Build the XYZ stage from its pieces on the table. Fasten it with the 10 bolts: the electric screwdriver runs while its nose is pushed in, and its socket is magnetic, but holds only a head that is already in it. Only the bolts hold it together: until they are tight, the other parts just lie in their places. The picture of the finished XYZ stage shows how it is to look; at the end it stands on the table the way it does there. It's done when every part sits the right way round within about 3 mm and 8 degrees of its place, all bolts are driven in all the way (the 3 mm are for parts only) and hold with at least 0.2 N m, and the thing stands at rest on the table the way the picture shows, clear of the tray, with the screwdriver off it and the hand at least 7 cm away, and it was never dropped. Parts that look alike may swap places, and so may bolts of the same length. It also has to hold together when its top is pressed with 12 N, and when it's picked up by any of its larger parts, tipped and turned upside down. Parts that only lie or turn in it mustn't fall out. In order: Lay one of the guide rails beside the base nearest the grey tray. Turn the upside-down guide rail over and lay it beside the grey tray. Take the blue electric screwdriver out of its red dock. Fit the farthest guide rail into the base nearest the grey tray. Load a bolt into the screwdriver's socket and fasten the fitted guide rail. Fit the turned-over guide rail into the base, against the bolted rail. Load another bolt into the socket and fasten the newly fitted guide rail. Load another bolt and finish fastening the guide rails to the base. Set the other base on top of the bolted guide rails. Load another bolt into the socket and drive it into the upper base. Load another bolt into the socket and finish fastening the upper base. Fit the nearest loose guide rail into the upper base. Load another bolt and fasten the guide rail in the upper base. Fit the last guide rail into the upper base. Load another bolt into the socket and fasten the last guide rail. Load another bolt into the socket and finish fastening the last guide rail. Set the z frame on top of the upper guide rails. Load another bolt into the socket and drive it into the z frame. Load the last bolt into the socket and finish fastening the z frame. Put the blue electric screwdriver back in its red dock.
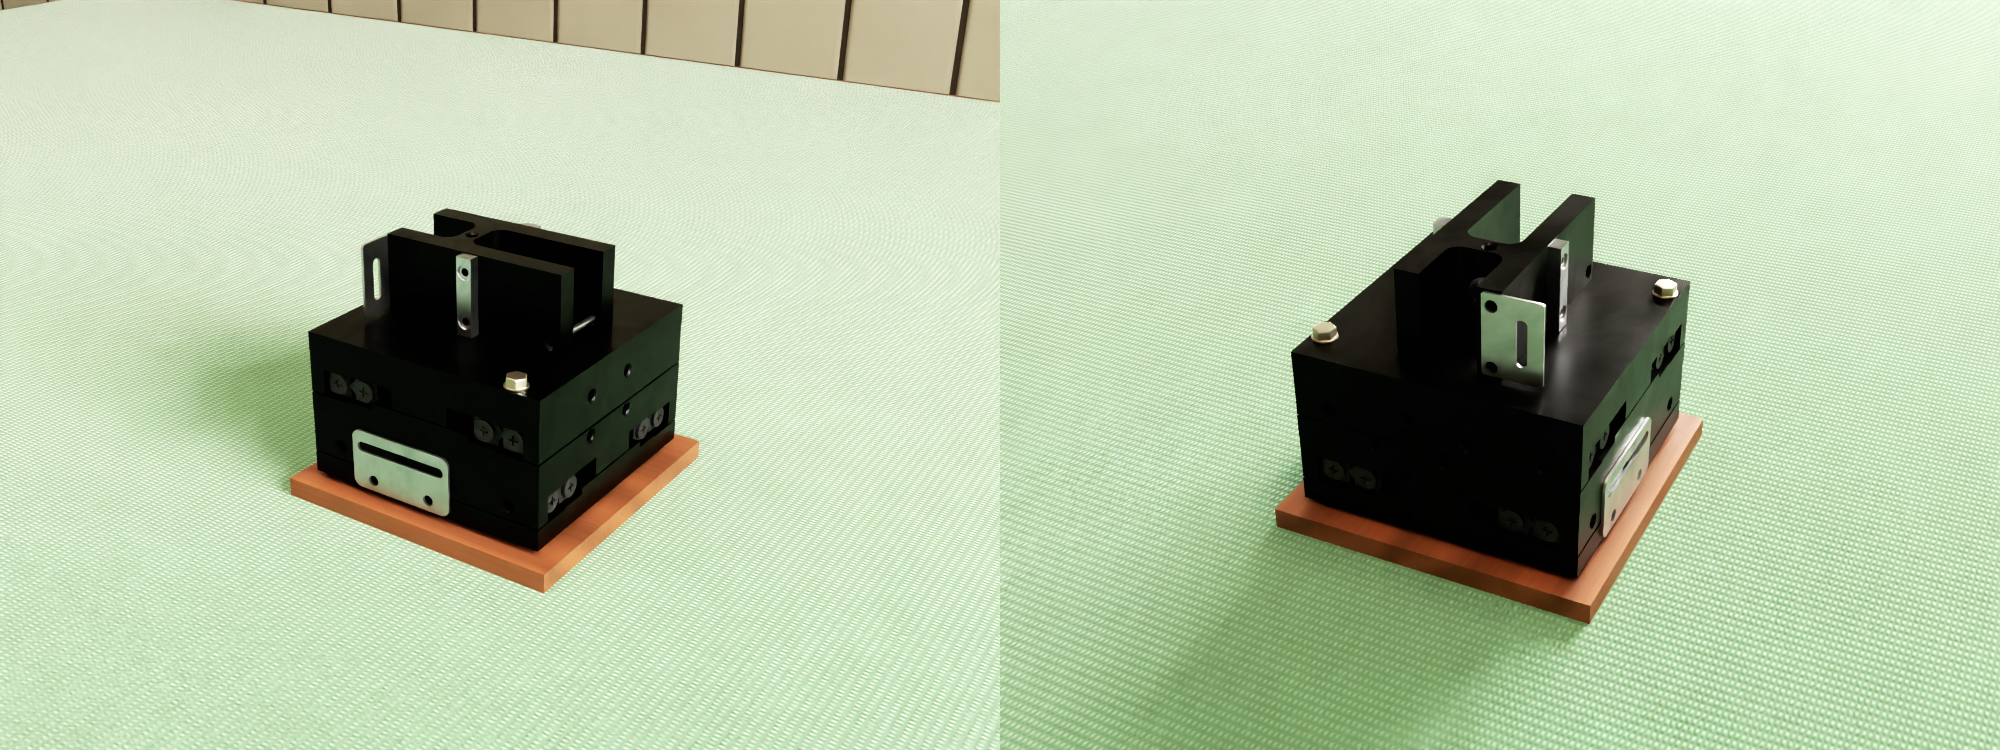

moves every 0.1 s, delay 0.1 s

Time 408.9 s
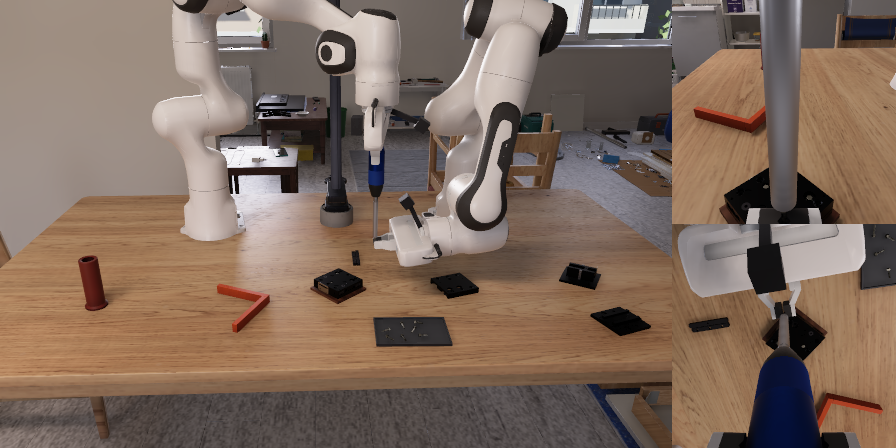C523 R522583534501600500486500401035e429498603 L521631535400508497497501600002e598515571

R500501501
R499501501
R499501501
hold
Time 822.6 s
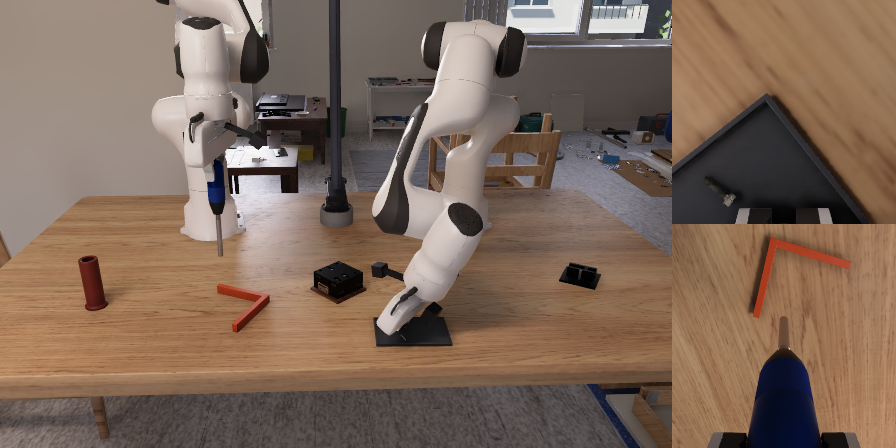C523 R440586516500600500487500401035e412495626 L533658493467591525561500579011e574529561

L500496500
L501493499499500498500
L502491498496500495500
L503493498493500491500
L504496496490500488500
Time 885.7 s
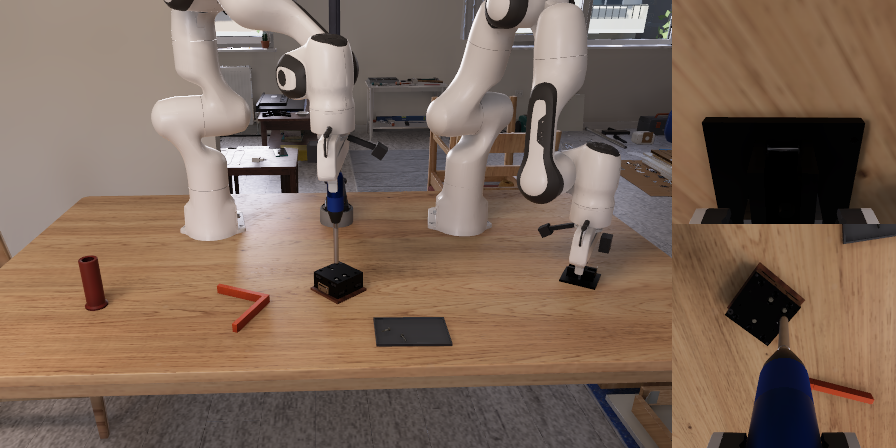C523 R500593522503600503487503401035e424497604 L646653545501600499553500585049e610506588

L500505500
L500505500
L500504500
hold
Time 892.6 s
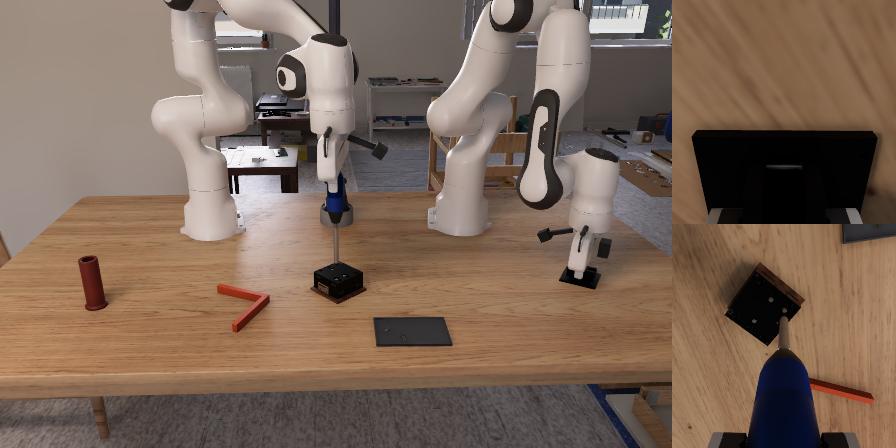C523 R500593522503600503487503401035e424497604 L646656545501600499553500585036e612508586

R476496498 L498491499500501500500
R461494496 L494485497500504500500
R450492494499500501500 L486484495500510500500
R447490494 L474487492500520500500
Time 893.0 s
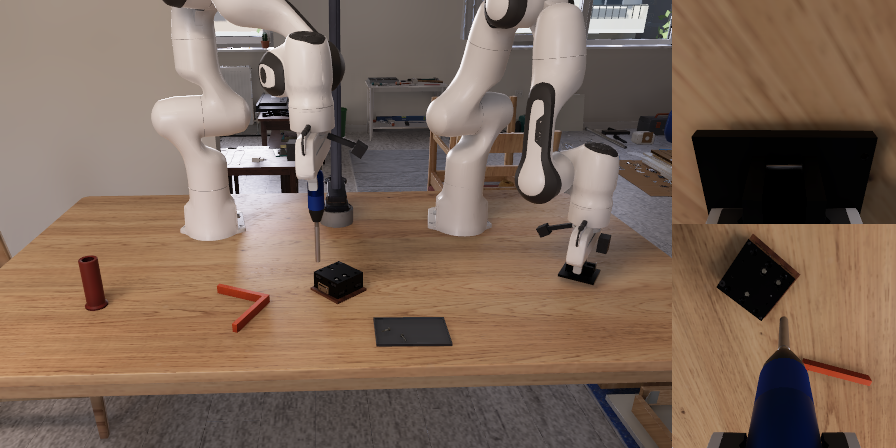C523 R487592521504600503487503401035e421496609 L644652545501600499557500582036e610506589

R447491495500501502500 L462491489500528500500
R447492495500501502500 L455492486500532500500
R447493495499500502500 L452493485500534500500
R447492494 L450493485500534500500
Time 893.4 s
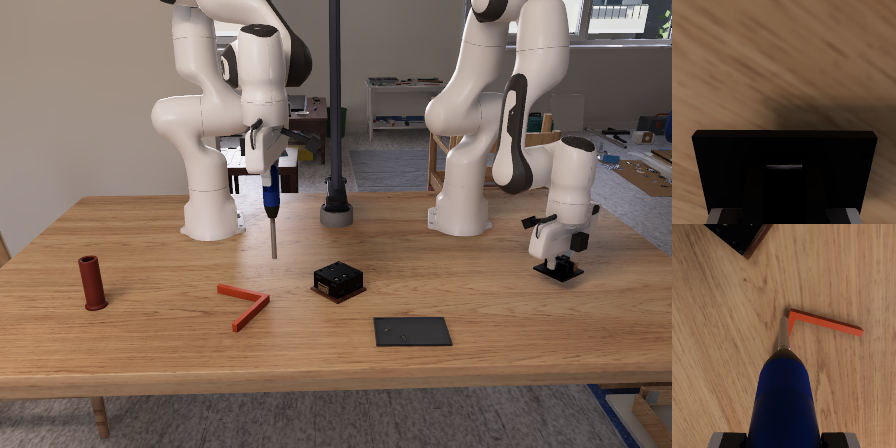C523 R464589519502600502486502401035e416495618 L628648540501600499586500551036e603502593

R449492495 L448494486500534501500
R454493497500501501500 L447493488500534501500
R464495498 L446494490500533501500
R479496499499500502500 L445494490500533501500
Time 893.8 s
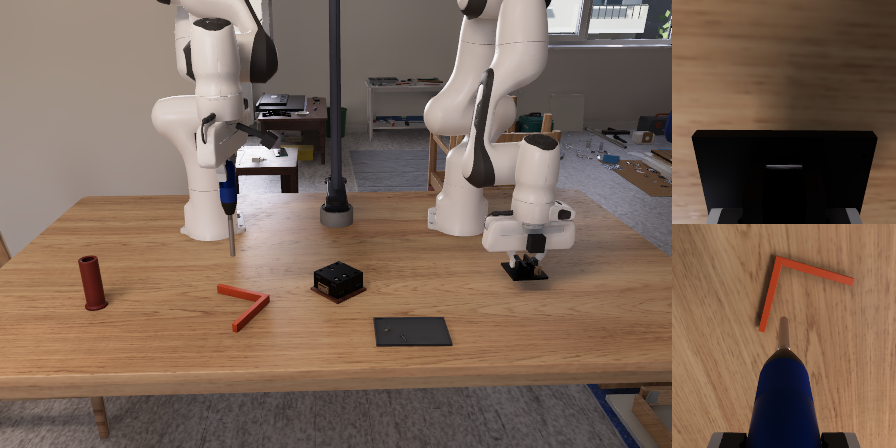C523 R444586517501600501486501401035e413495625 L605645534501600499600499502036e597501595

R491497500e503500504 L445494490500533501500
R498498500 L446494491500532501500
L447495494500532501500
L446495496500533501500
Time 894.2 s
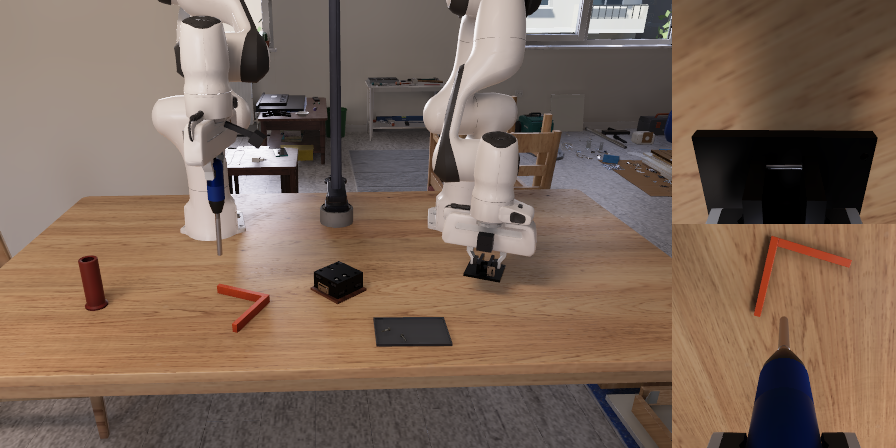C523 R440585517500600500486500401035e413495627 L582643530500600500589500454036e591500595

L445495498499533500500
L446494497499533500500
L447493498500534501500
L447493498500534501500
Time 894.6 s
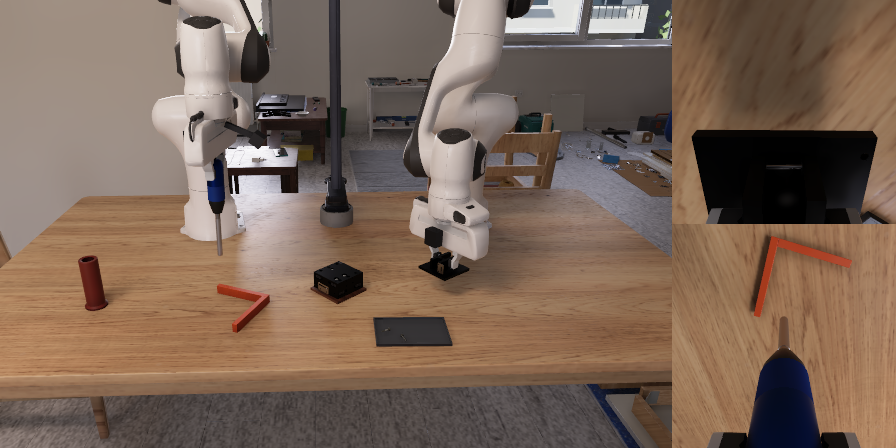C523 R440585517500600500486500401035e413495627 L558641529500600499555499417036e586501595

L447493500500533501500
L447494502500533501500
L449494502500534501500
L450495503500534500500
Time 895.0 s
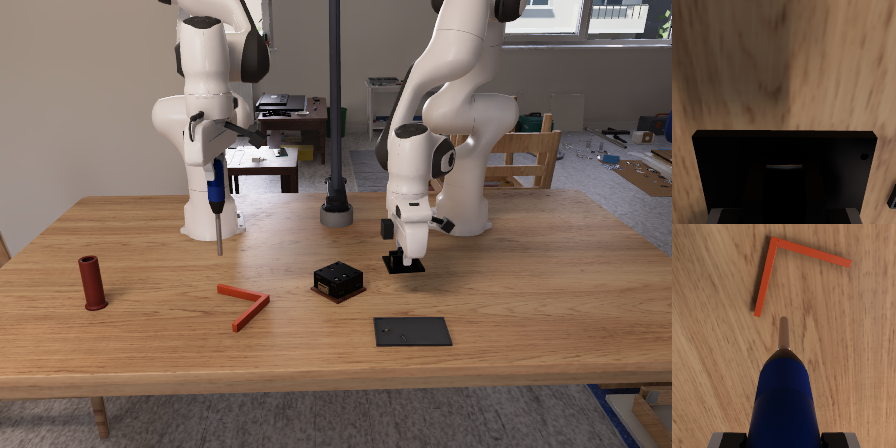C523 R440585517500600500486500401035e413495627 L535638529499600500507500400036e581502592

L452494503500534501500
L453495504500534501500
L455495503500533501500
L457496502500532501500
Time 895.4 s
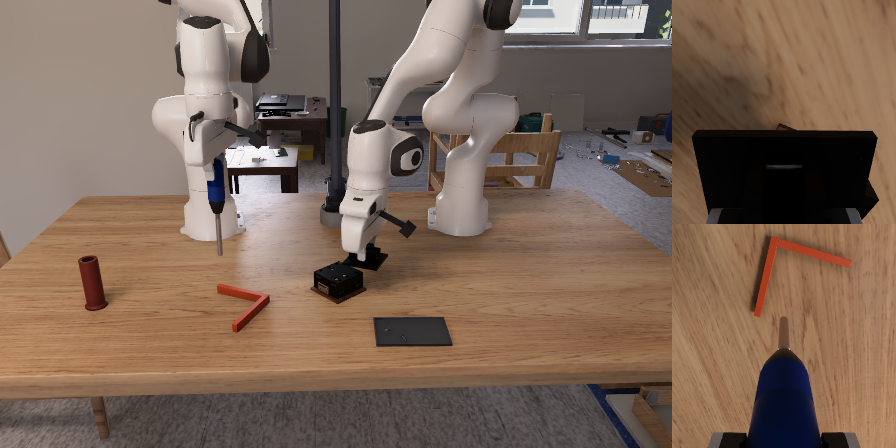C523 R440585517500600500486500401035e413495627 L515636531499600500456500410036e577505588

L464499501500527501500
L476505501500517501500
L487508502500509501500
L496507501
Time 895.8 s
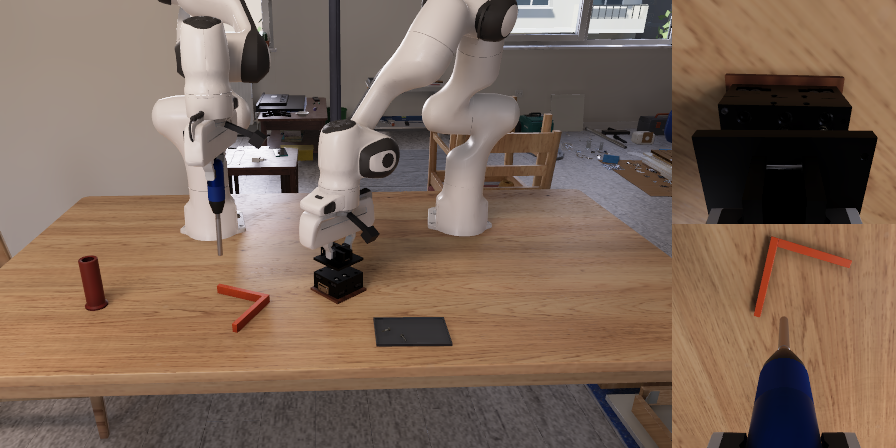C523 R440585517500600500486500401035e413495627 L501637531499600501428500431036e574509581

L500504500
hold
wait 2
L500500500
hold
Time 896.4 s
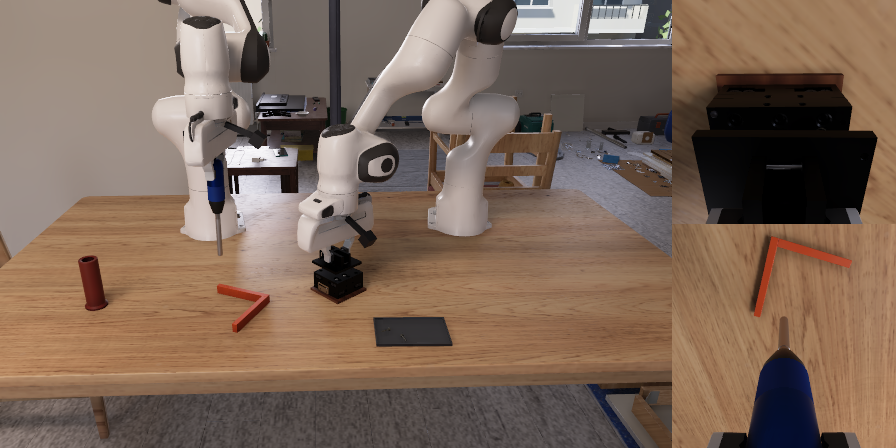C523 R440585517500600500486500401035e413495627 L501639532499600501427500432036e573511580

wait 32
L500501500
L501503500
L502506500500500499500
L502507500
L501507500
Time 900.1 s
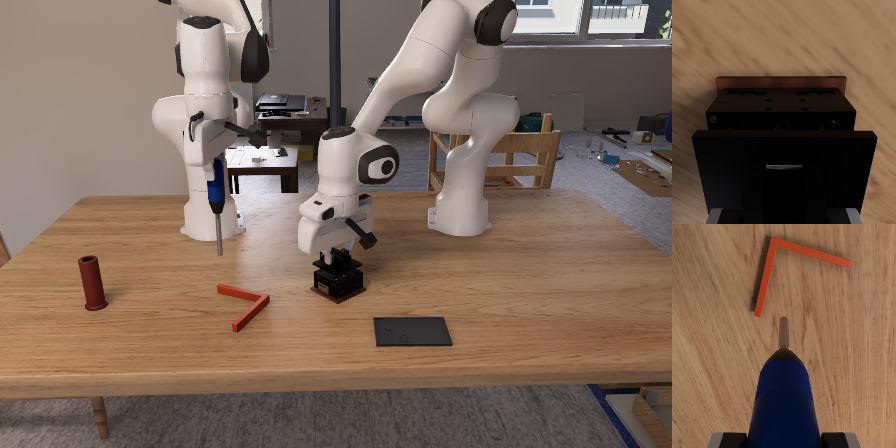C523 R440585517500600500486500401035e413495627 L501640532499600501427500432036e573511579

L501505499500499500500
L500503500
L500501500
hold
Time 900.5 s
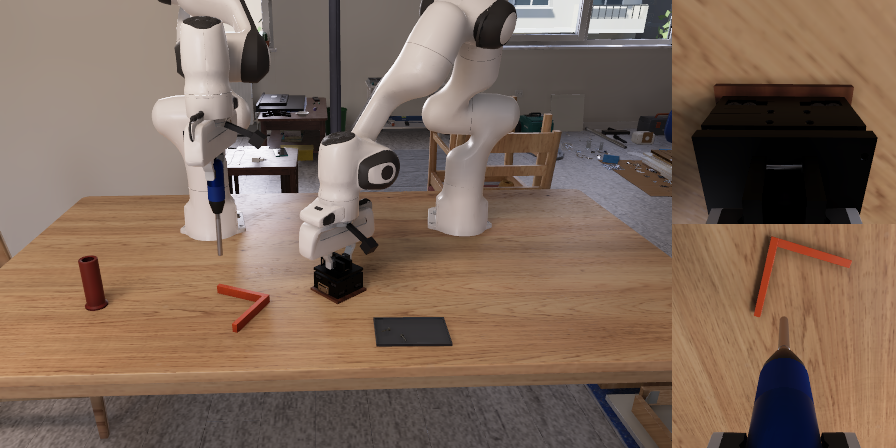C523 R440585517500600500486500401035e413495627 L502643531500600501428500431036e572513577

L500500500
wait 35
L500500500
hold
L500501500
L500501500
L501501500
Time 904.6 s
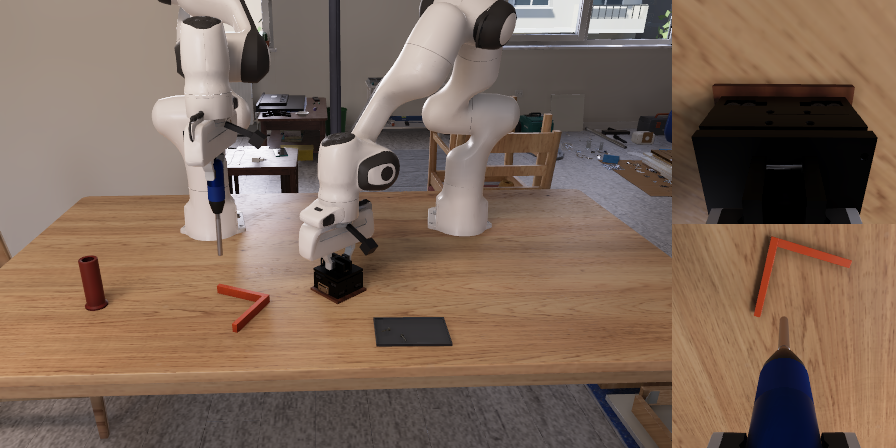C523 R440585517500600500486500401035e413495627 L501643531500600501428500431036e572513577

L501501500
hold
L500501500
L500501500
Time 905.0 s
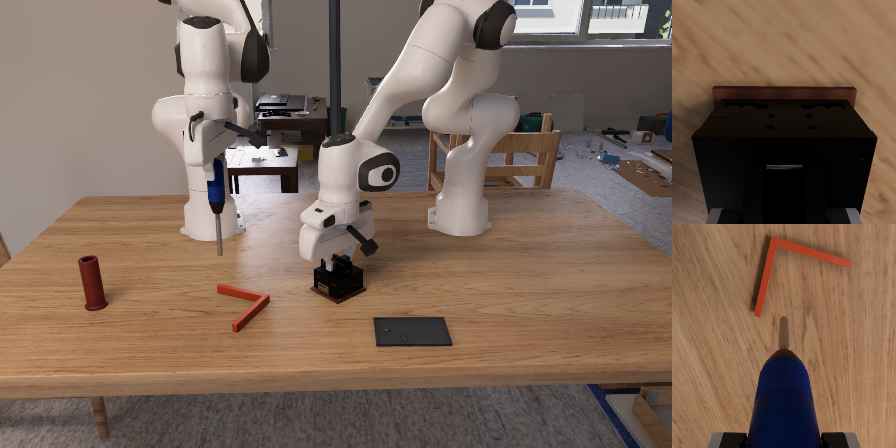C523 R440585517500600500486500401035e413495627 L502644531500600501428500431036e572513577

L501501501
L500500501
hold
L499501500
hold
L500501500
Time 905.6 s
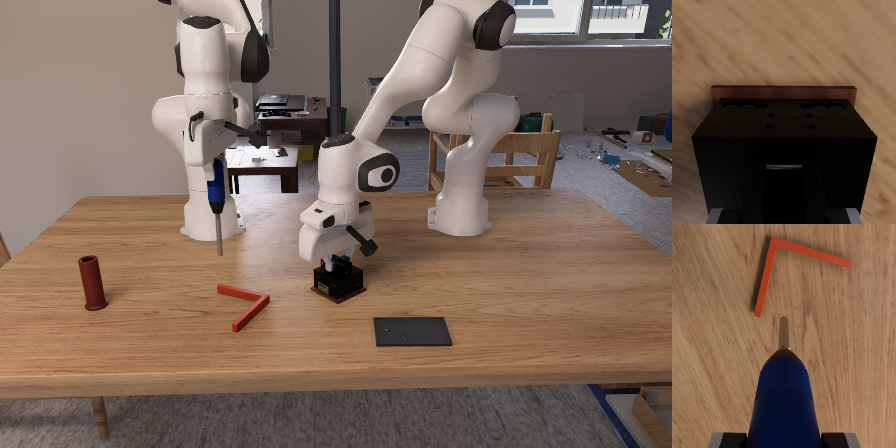C523 R440585517500600500486500401035e413495627 L501644531499600501428500431036e572513576

L501501500
L501502500
hold
L500502500
hold
hold
L500501500
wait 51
L500501501501500499515
L500501501501500499511
L500501501500500500500
hold
hold
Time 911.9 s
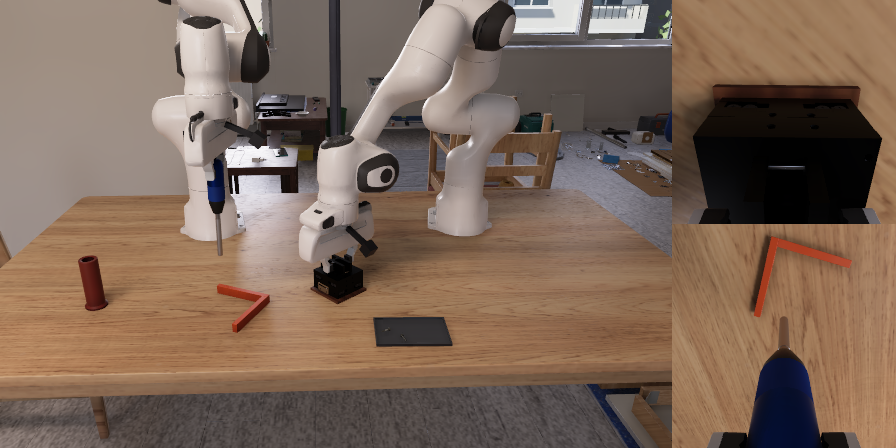C523 R440585517500600500486500401035e413495627 L502645532500600502428501431050e572513576

L500497499
L500494499
L500489499
L501486500
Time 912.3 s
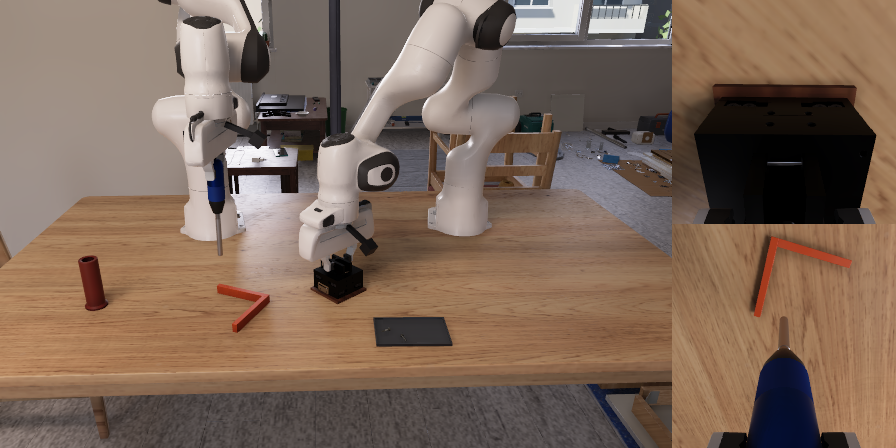C523 R440585517500600500486500401035e413495627 L501643531500600501428501431047e572513577

L501484498
L501485496500498500464
L505486489500493500500
L509489482500489500500
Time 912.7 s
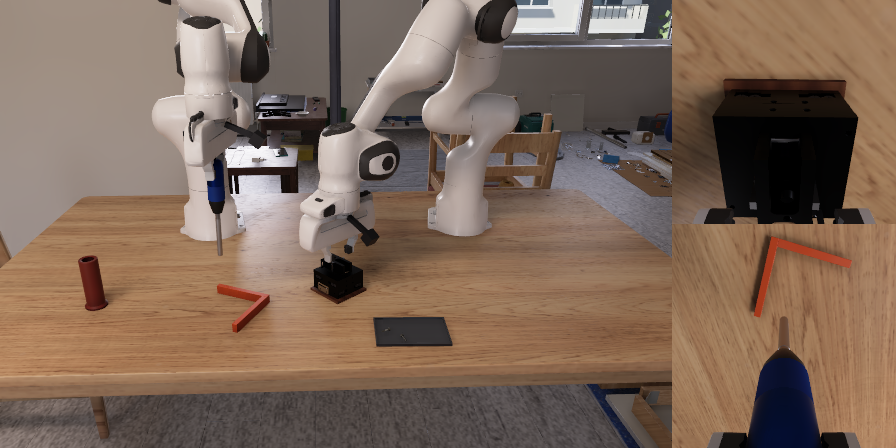C523 R440585517500600500486500401035e413495627 L502637531500600501428501430047e574510581

L514493474500485500500
L515496470500482500500
L515500468500481500500
L515504469499481500500
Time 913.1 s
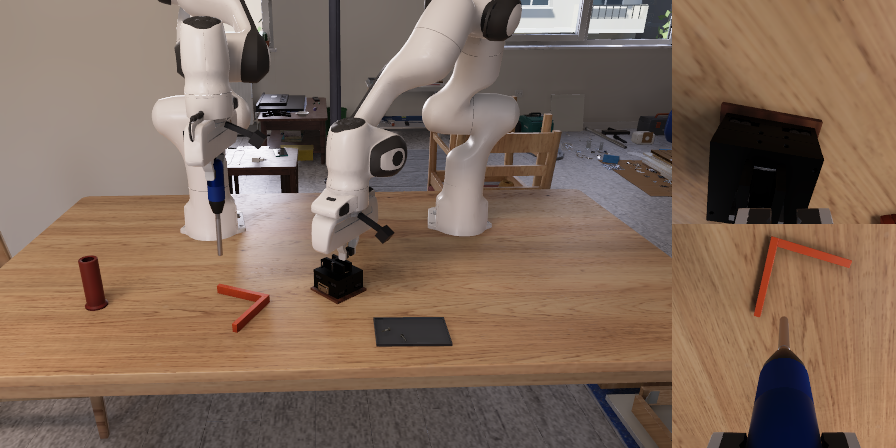C523 R440585517500600500486500401035e413495627 L507634521499600501445501416011e576509580

L515507468499481500500
L515509467499481500500
L516511467499481500500
L516513467499481500500
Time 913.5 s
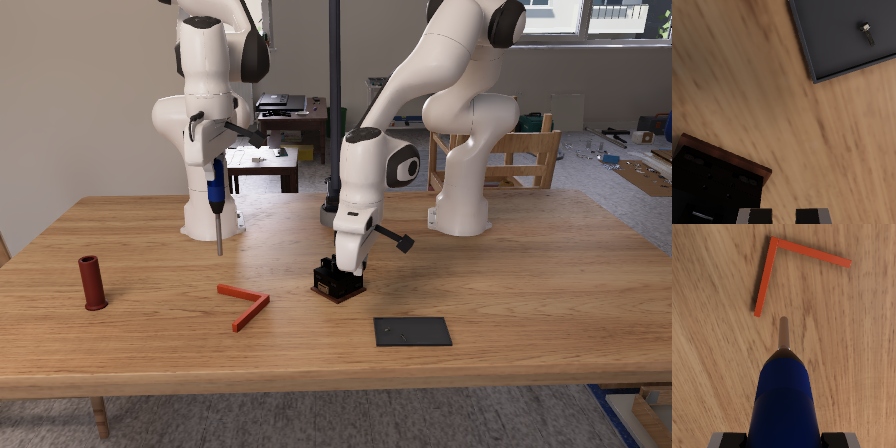C523 R440585517500600500486500401035e413495627 L514636507499600501472500404011e577513575

L516516467499481500500
L516520469500482499500
L513524475499485499500
L510526483499489500500
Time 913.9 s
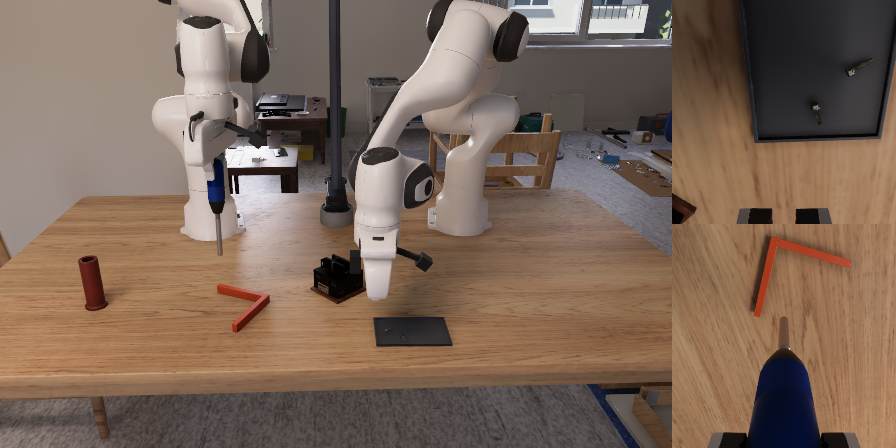C523 R440585517500600500486500401035e413495627 L521643492499600500500500400011e576521567

L505523492499494500500
L502517497
L499509501
hold
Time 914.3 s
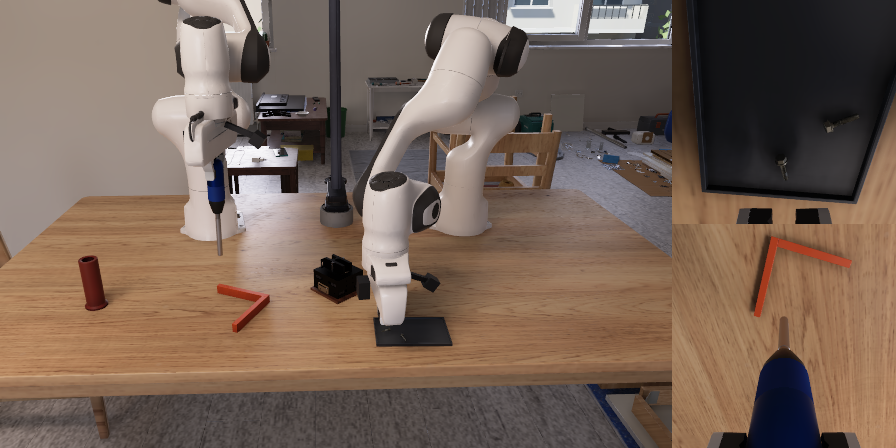C523 R440585517500600500486500401035e413495627 L524652488500600500511500401011e575527562

L500500500
hold
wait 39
L500500500500498500500
L501500500500493500500
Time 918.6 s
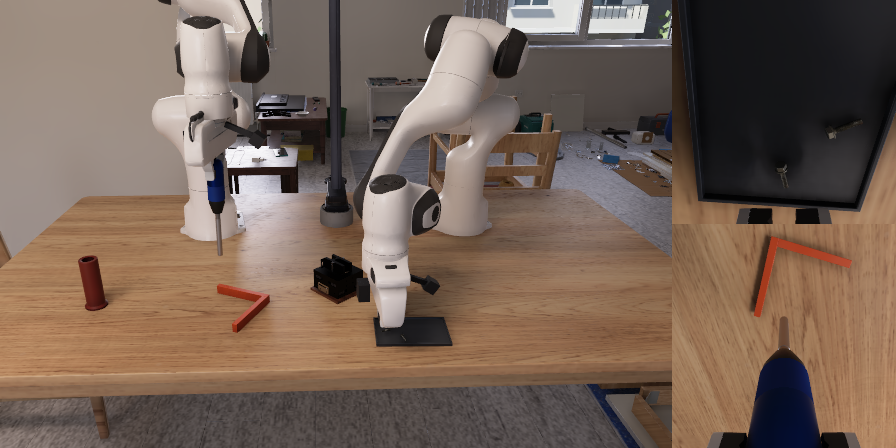C523 R440585517500600500486500401035e413495627 L524653488500600499510499401011e575527561

L502500499500485500500
L504499498500476500500
L506499498500469500500
L506498498500466500500
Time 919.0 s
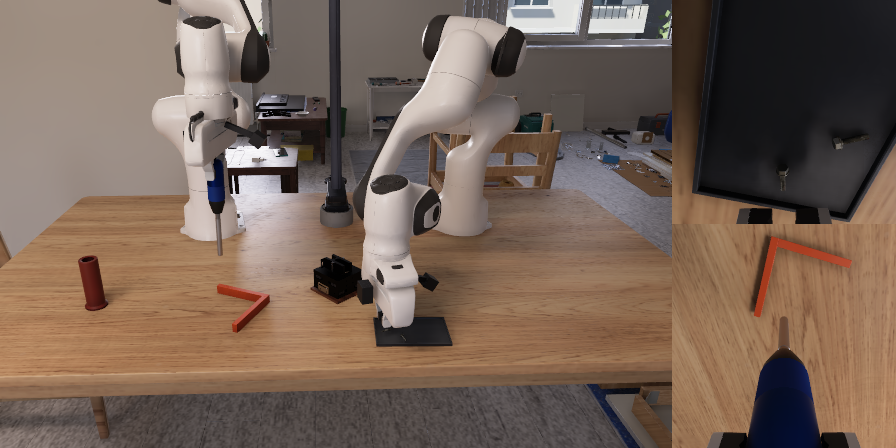C523 R440585517500600500486500401035e413495627 L525653487500600499532500405011e574527562

L506498498500466500500
L505498497500466500500
L505499497500466500500
L505499497500466500500
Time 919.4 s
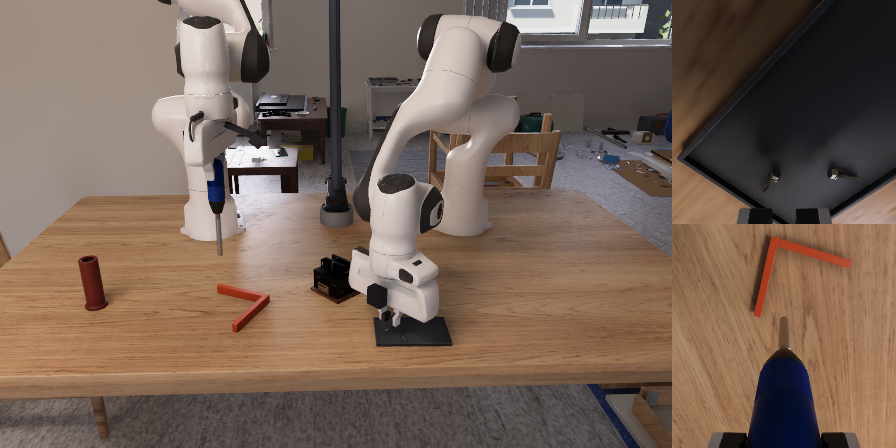C523 R440585517500600500486500401035e413495627 L527652486499600500575500434011e571526564

L506498497500466499500
L506498498500467499500
L505498498500467500500
L505499498500466500500
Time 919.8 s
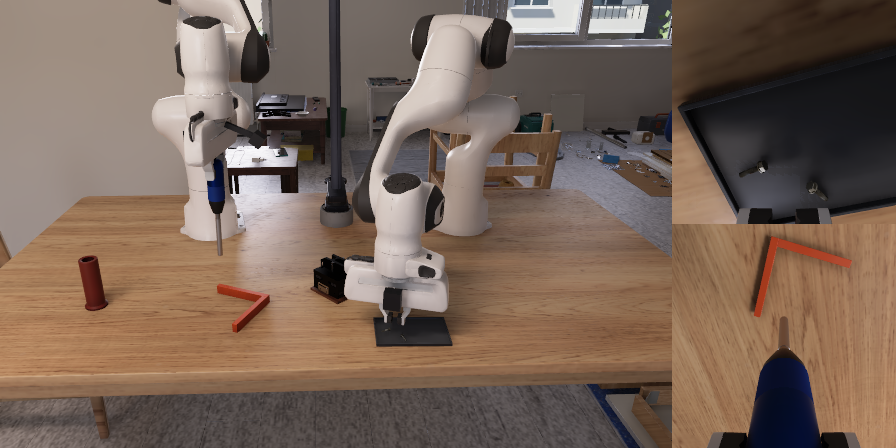C523 R440585517500600500486500401035e413495627 L530652485500600500598500480011e568525566

L505499498500467499500
L505500498500470499500
L504502498499476500500
L503504499500486500500
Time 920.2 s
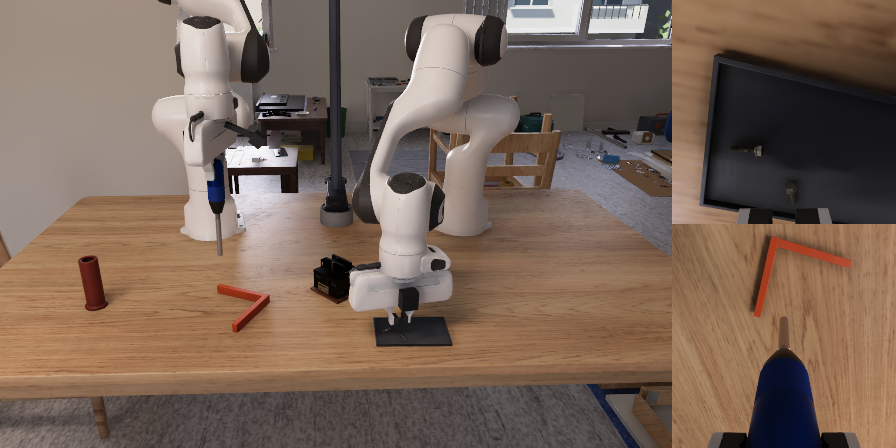C523 R440585517500600500486500401035e413495627 L532652485500600500596500530011e565525567

L501504500500494500500
hold
hold
L500501500
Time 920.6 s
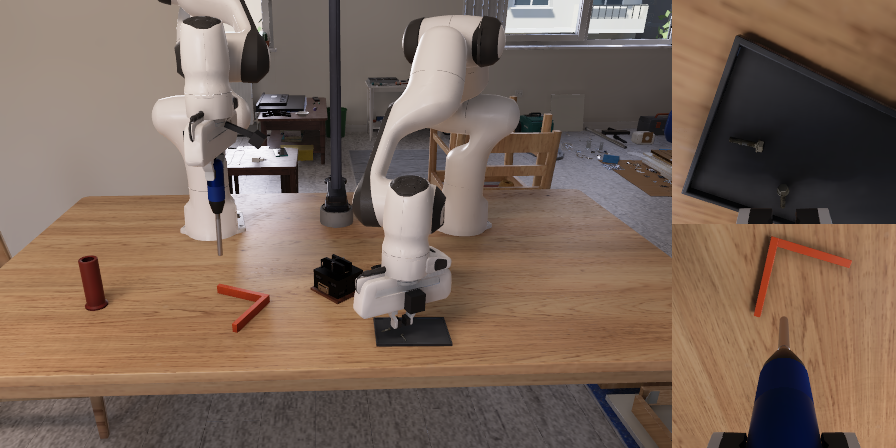C523 R440585517500600500486500401035e413495627 L533653484499600499590501543011e564526567

hold
hold
hold
hold
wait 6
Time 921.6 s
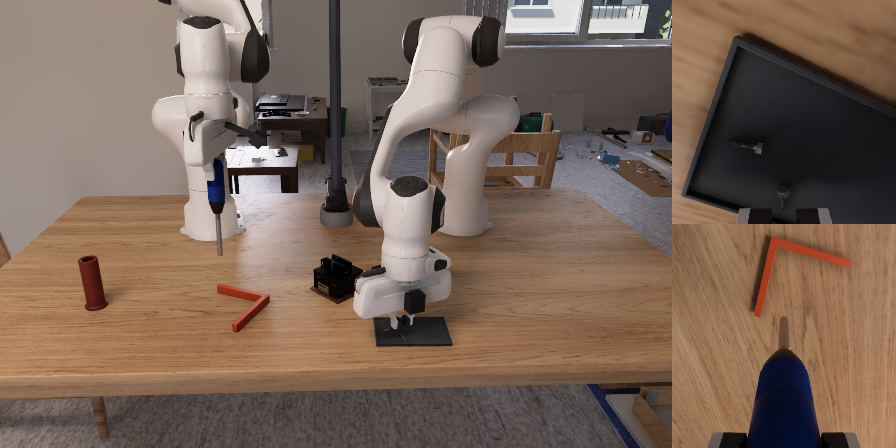C523 R440585517500600500486500401035e413495627 L533653484500600499591501542011e564526567

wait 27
L500501500
L500502500
L500504500500499500500
L500505500
L500505500
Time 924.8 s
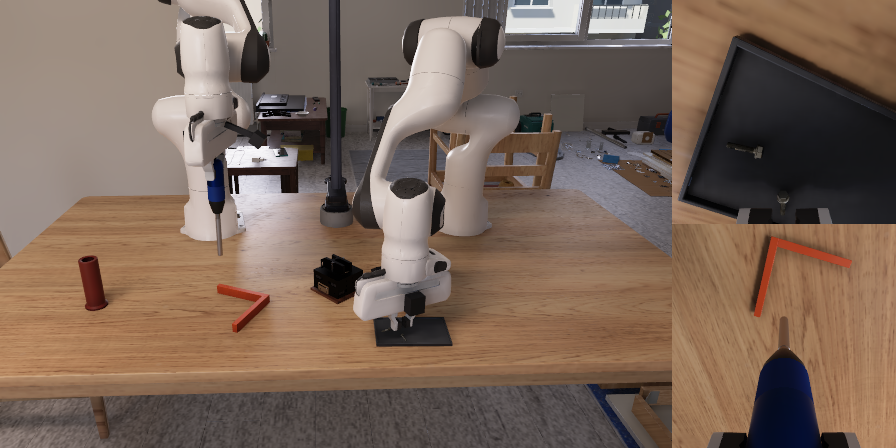C523 R440585517500600500486500401035e413495627 L533654484500600499590501543011e563526566

L500505500500499500500
L500506500
L500506501
L499505501
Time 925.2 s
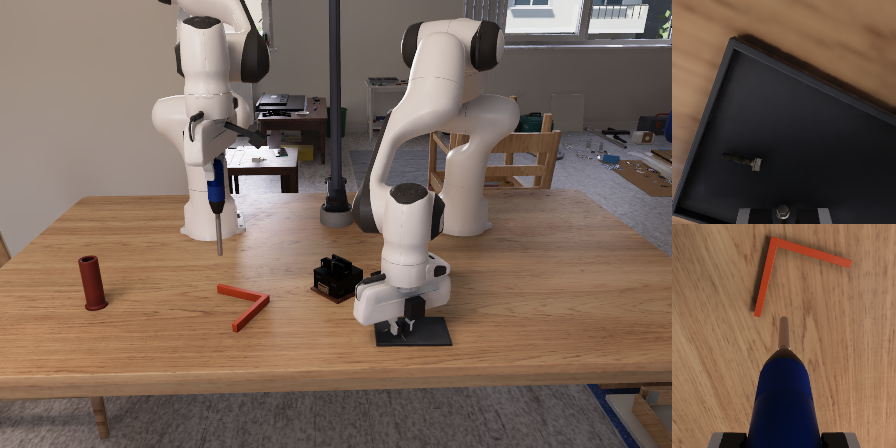C523 R440585517500600500486500401035e413495627 L533657484500600499590501544011e563528565

L500503501
L500502501
L500501500
L500501500
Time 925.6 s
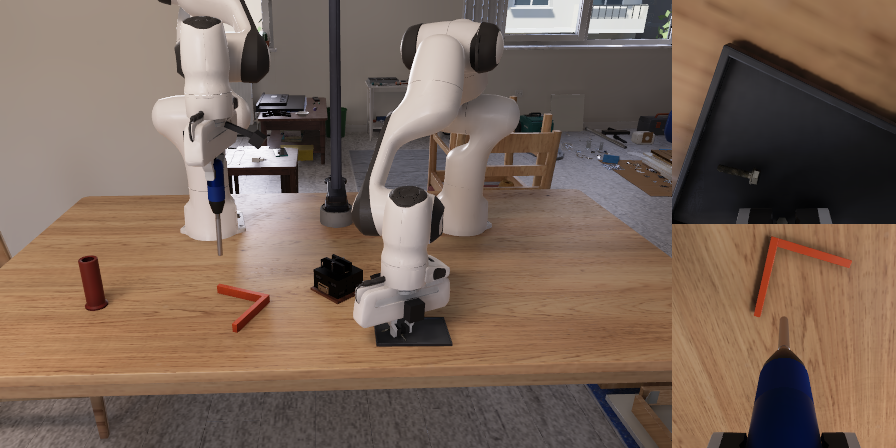C523 R440585517500600500486500401035e413495627 L533658485500600499590501544011e563528565

L500501500
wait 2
L500500500
L500501500
hold
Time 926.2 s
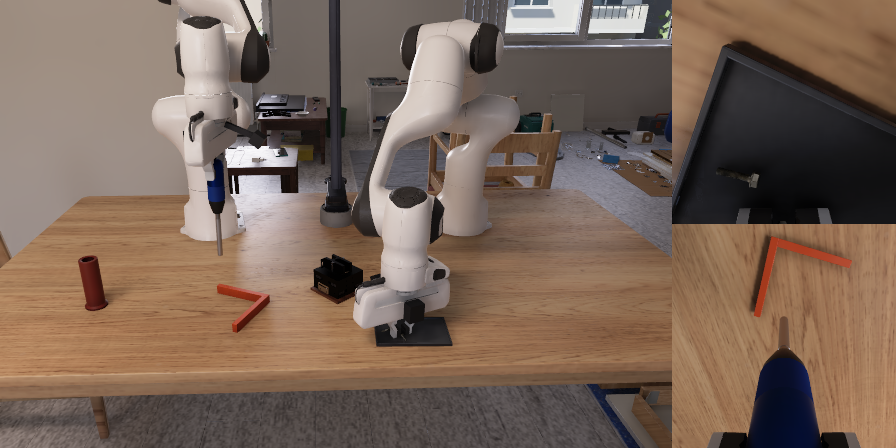C523 R440585517500600500486500401035e413495627 L533658485500600499590501544011e563529565

hold
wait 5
L500500500500500500497
hold
hold
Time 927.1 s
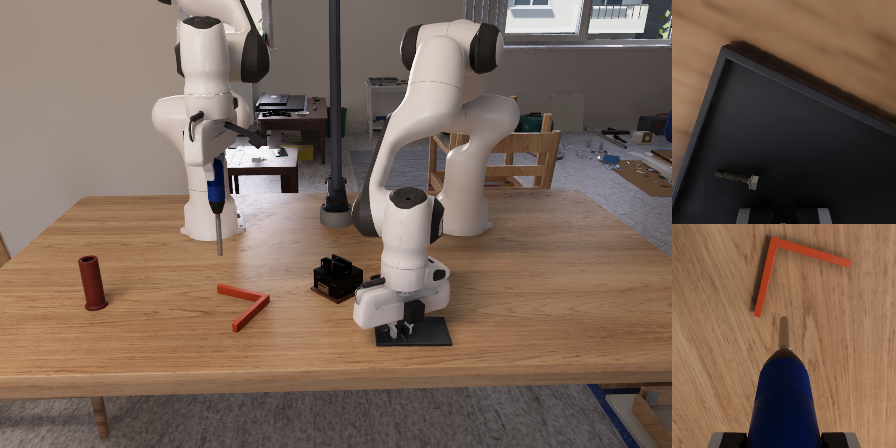C523 R440585517500600500486500401035e413495627 L533659485500600499590501544007e562529565

L500500500500500500497
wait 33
L500499500
L500497500
L501495501
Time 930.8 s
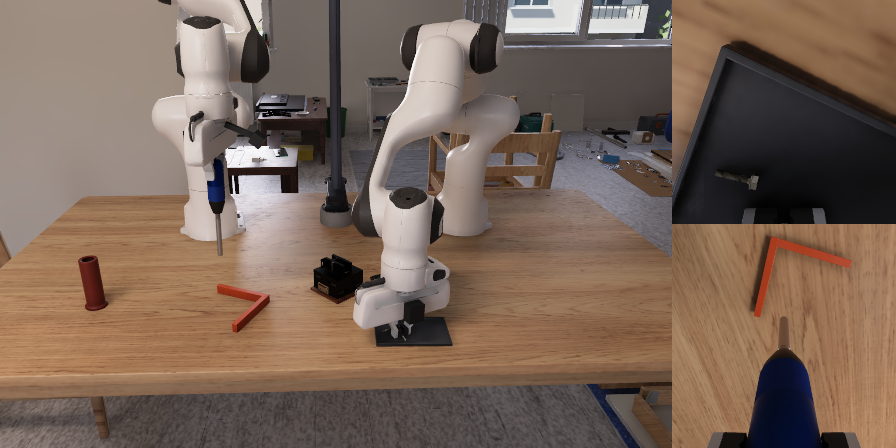C523 R440585517500600500486500401035e413495627 L533659485500600499590501544006e562529565

L504495504
L506496506
L505500505
L503503504
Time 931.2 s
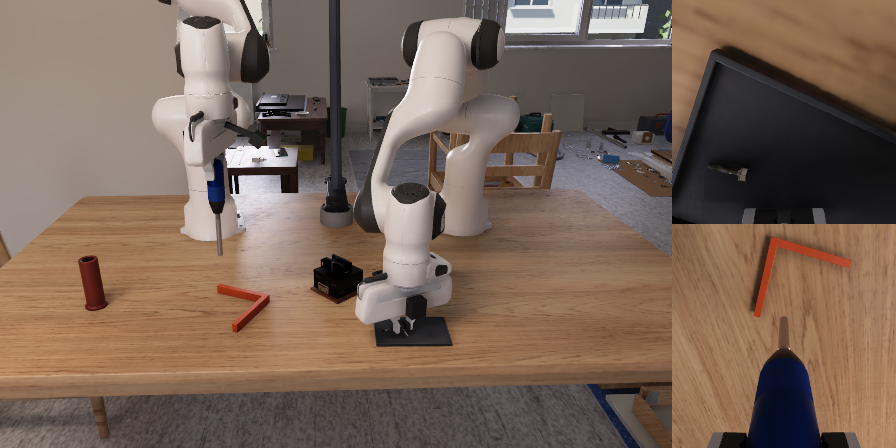C523 R440585517500600500486500401035e413495627 L534657486500600499590501544006e563527566

L502504502
L501503500
L500502500
hold
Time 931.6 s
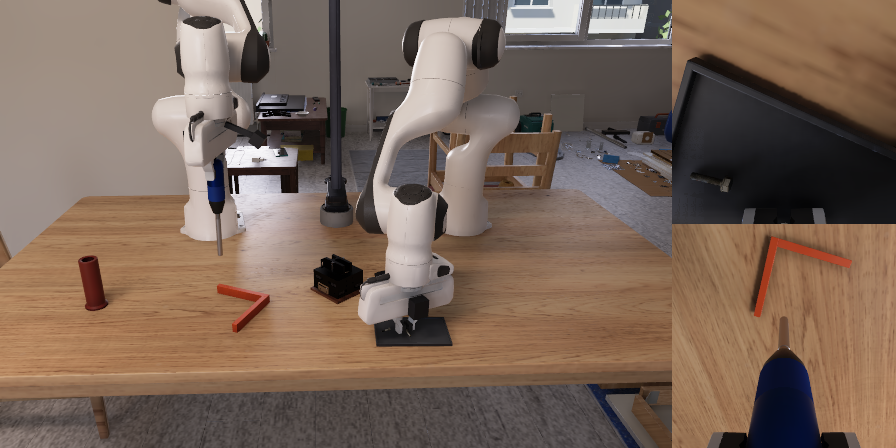C523 R440585517500600500486500401035e413495627 L535658487500600499590501544006e564527566

hold
L500500500500500500505
hold
hold
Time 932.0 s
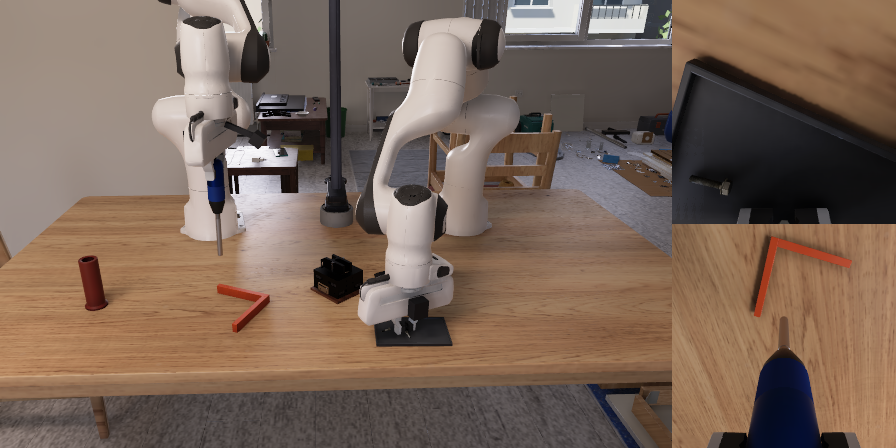C523 R440585517500600500486500401035e413495627 L535658487500600499590501544011e563527566

hold
hold
L500497499
L500494498
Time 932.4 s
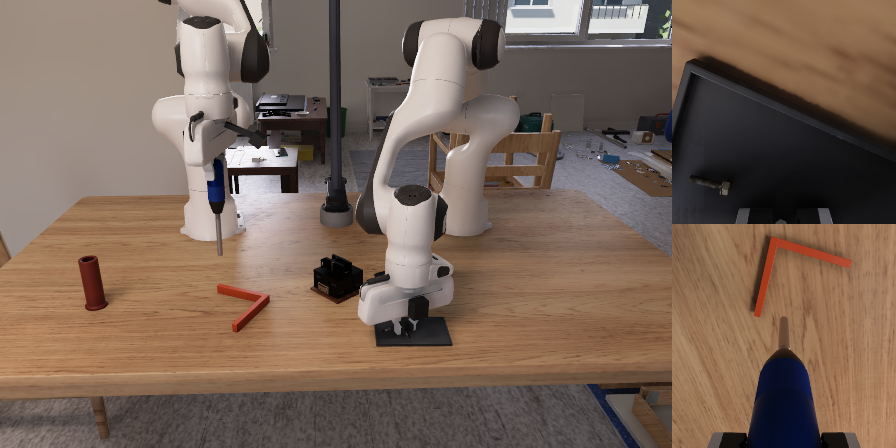C523 R440585517500600500486500401035e413495627 L535658487500600499590501544011e563527566

L503489492
L505488489
L505491489
L503496494
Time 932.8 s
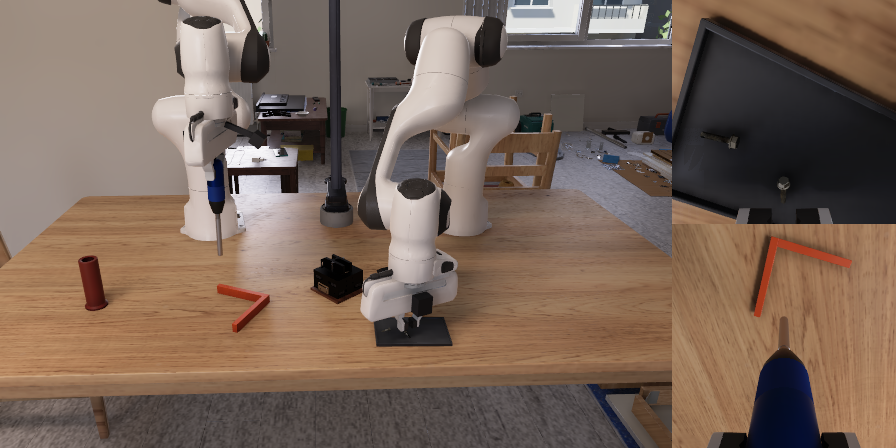C523 R440585517500600500486500401035e413495627 L536654484500600499590501544011e565526566

hold
hold
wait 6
L500500499
hold
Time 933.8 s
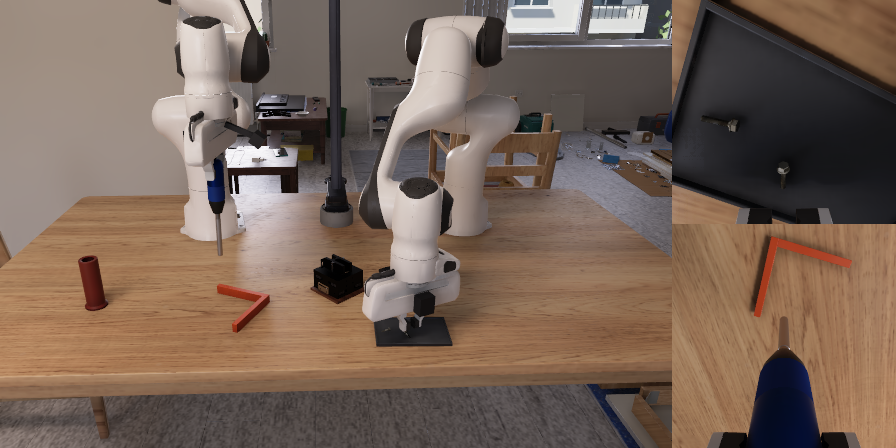C523 R440585517500600500486500401035e413495627 L537653483500600499590501544011e565526566

hold
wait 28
L500501500500500500503
hold
L500503501500499500500
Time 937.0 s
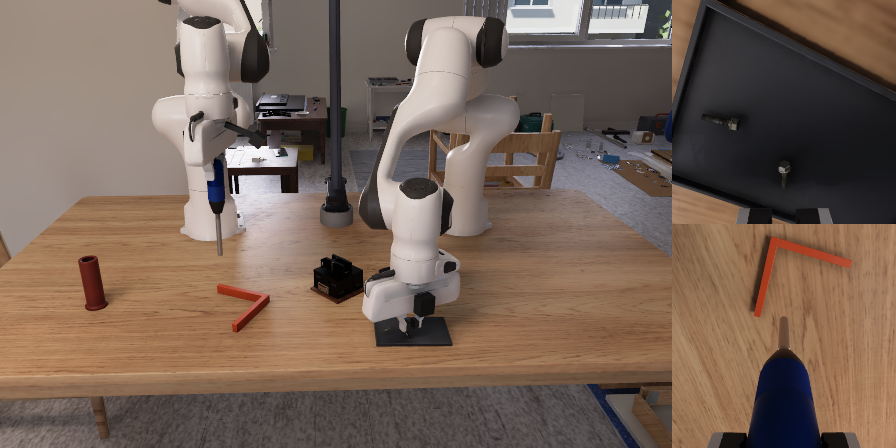C523 R440585517500600500486500401035e413495627 L537654482500600499590501544012e565526566

L500504500500499500497
L500506501
L500505500
L499505500500499500500
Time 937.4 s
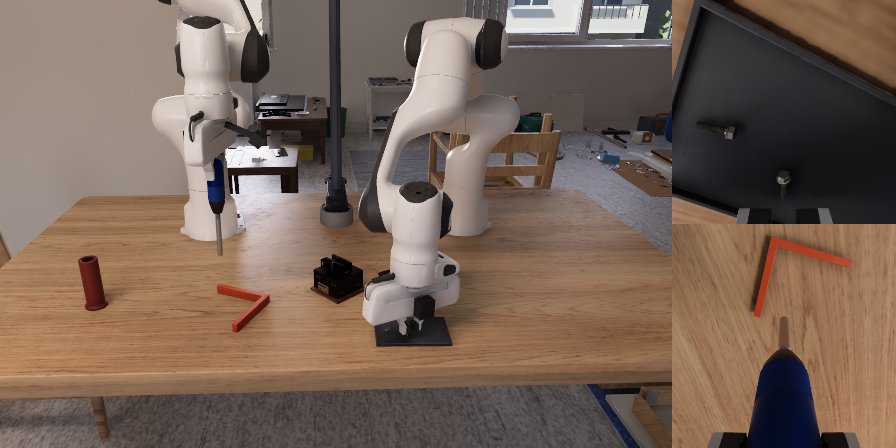C523 R440585517500600500486500401035e413495627 L537655483500600499589501545011e565527565

L499505500
L500506501
L501505501
L501504500500500500503
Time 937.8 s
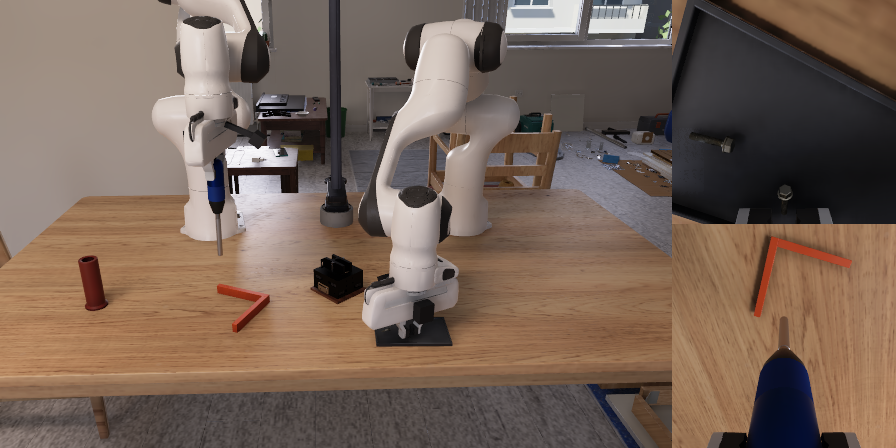C523 R440585517500600500486500401035e413495627 L537658483500600499589501546011e564528564

hold
L500502500
L500501500500500500497
hold
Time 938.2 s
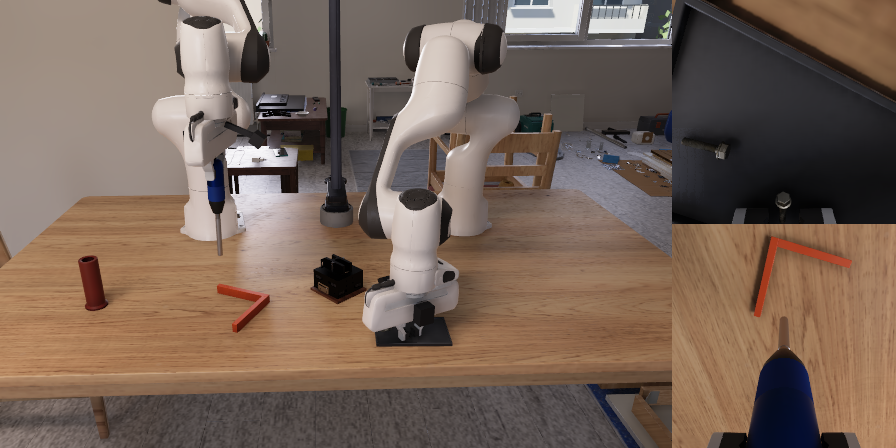C523 R440585517500600500486500401035e413495627 L537659483500600499589501546014e564529564

L500500500
L500501500
hold
hold
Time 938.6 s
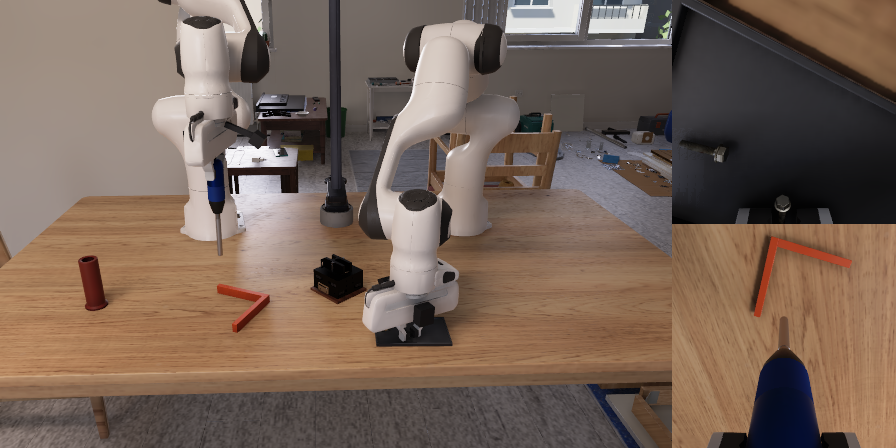C523 R440585517500600500486500401035e413495627 L537659483500600499589501546011e564529564

hold
L500500500500500500503
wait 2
L500500500500500500497
hold
